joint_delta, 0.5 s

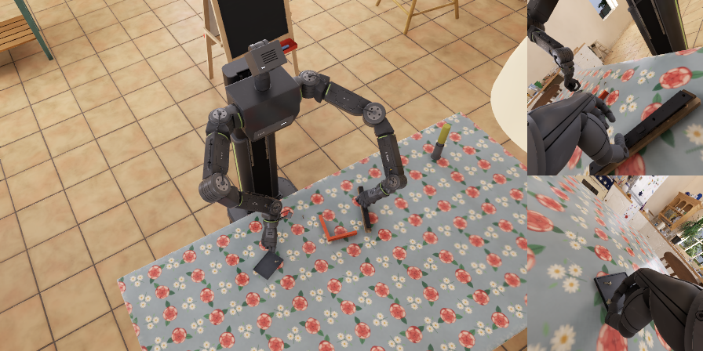R joints 89 35 -136 108 34 -72 137, 487 -225 787, 4 -4 -100, 81 -58 5, 0, tips 15 32 90, 16 43 91, 6 38 54, -8 35 48, -18 34 44. L joints 81 36 -118 56 -35 72 63, 522 227 822, -2 -5 -100, 45 89 -5, 12, tips 14 -22 91, 14 -57 92, 5 -36 63, -8 -34 55, -18 -33 50. Torso joints 734. Base. Camera 1315 -608 2513, -55 25 -80, 49 87 -6

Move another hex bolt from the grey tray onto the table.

R426575579561339554319501t500503499i500497498m500500500r500500500l500499500 L497498500495501500497499t500500500i500500500m500500500r500500500l500500500 T502 B500500500
